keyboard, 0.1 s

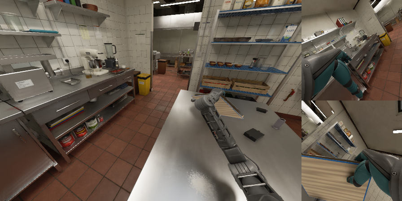R 464 340 617, 65 63 42, 47 -77 43, 19, tips 13 26 123, 21 59 125, 5 60 126, -13 60 123. L -460 277 25, -22 87 45, 35 50 -79, 96, tips 15 12 123, 22 -106 124, 4 -106 125, -12 -107 122. Base. Head -46 30. Camera 1384, 0 51 86, 100 0 0

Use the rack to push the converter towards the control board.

R> d2 r1 s1 q1 x15 L> x1
